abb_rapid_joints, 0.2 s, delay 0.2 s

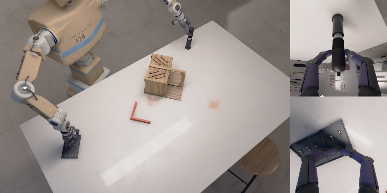R joints 89 66 -123 81 -54 8 12, 338 -513 773, 1 7 -100, -8 99 6, 8, tips 0 -13 130, 0 12 130. L joints 101 57 -122 68 -37 -6 32, 573 565 915, 57 18 -80, -30 95 0, 28, tips 0 22 145, 0 -23 146. Torso joints 497. Base. Camera 996 -780 2135, -28 47 -84, 85 52 0
T_ROB_R: MoveAbsJ [89.1,66.1,-122.8,81.3,-54.0,7.8,12.2], vmax, fine, tool0;
T_ROB_R: g_MoveTo 7.6;
T_ROB_R: Set_thumb [0.0,-12.7,129.7];
T_ROB_R: Set_index [0.0,11.6,130.4];
T_ROB_L: MoveAbsJ [100.8,56.8,-122.0,67.8,-37.4,-6.0,32.1], vmax, fine, tool0;
T_ROB_L: g_MoveTo 28.2;
T_ROB_L: Set_thumb [0.0,22.0,145.3];
T_ROB_L: Set_index [0.0,-22.8,146.3];
Set_torso [496.7];
Set_base [0.0,0.0,0.0];

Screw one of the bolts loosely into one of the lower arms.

T_ROB_R: MoveAbsJ [87.7,64.8,-122.8,79.0,-53.3,8.9,12.2], vmax, fine, tool0;
T_ROB_R: Set_thumb [0.0,-12.7,129.6];
T_ROB_R: Set_index [0.0,11.6,130.3];
T_ROB_L: MoveAbsJ [100.9,56.9,-122.0,68.0,-37.5,-6.2,32.2], vmax, fine, tool0;
T_ROB_L: g_MoveTo 13.6;
T_ROB_L: Set_thumb [0.0,-5.8,131.9];
T_ROB_L: Set_index [0.0,18.2,124.3];
Set_base [0.0,-0.1,0.0];
